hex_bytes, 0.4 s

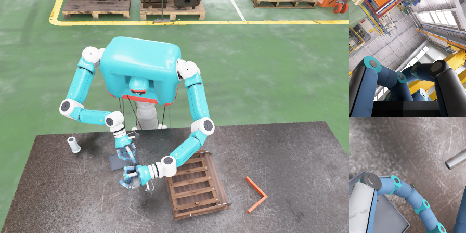R -180 1011 581, 34 74 -58, -84 -3 -54, 0, tips 0 -4 111, 89 0 115, 0 4 111, -89 0 114. L -186 898 409, -94 0 -35, 34 19 -92, 0, tips 0 0 114, 6 0 77, 0 -10 76, -8 0 77. Base. Camera 1105, 3 76 65, 100 -4 0

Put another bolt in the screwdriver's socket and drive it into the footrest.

91B84B83777C7EE7EBFFF800800800800800800800800800800800800800800800800800800FE780080080080680680D800800800800800800800800800
